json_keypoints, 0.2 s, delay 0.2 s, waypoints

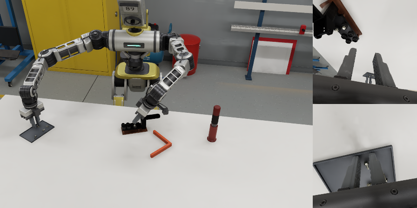R 476 -494 17, 0 0 -100, -85 53 0, 17. L 560 50 148, -19 -46 -87, 93 -37 0, 32. Base. Camera 1684 150 1055, -81 -1 -59, -3 100 2
{"right": {"points": [475.8, -493.6, 137.4, 491.2, -503.8, 17.4, 459.8, -484.0, 17.4]}, "left": {"points": [582.0, 105.5, 251.8, 583.7, 40.2, 147.9, 535.6, 59.6, 147.8]}, "base": [0.0, 0.0, 0.000]}

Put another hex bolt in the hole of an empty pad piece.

{"right": {"points": [475.9, -493.6, 137.2, 484.1, -499.3, 17.2, 467.1, -488.5, 17.2]}, "left": {"points": [582.2, 104.8, 251.2, 583.4, 39.6, 147.2, 535.6, 59.5, 147.1]}}
